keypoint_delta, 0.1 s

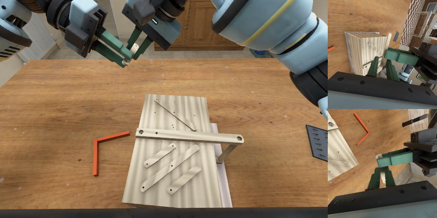R -79 182 334, -61 78 14, -77 -62 14, 14. L -98 186 309, 77 63 -14, 61 -78 -14, 22. Base. Camera 496, 0 78 62, 100 0 0

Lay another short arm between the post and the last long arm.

R500500500489491502511509498 L493495501 B500500500
